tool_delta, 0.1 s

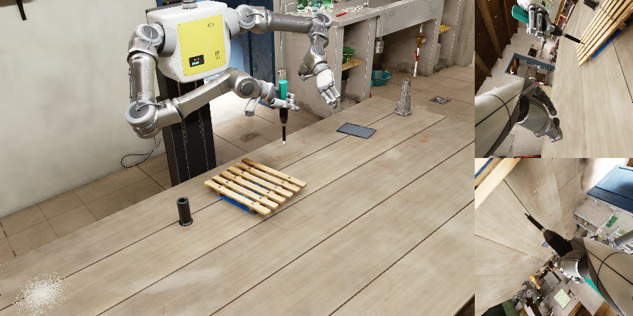R 178 592 1358, 95 24 -18, 5 47 88, 0, tips 25 83 119, 25 77 89, 6 49 77, -12 46 76. L 338 679 1530, 49 81 -32, 28 20 94, 0, tips 18 -39 123, 19 -62 124, 6 -48 80, -11 -44 71. Base. Camera 876, -4 50 87, 100 7 0

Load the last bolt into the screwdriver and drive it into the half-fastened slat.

R517506469501500500500t503513490i500497498m500500497r500501497 L493523498492513490501t500500500i500500500m500500500r500500500 B500500500
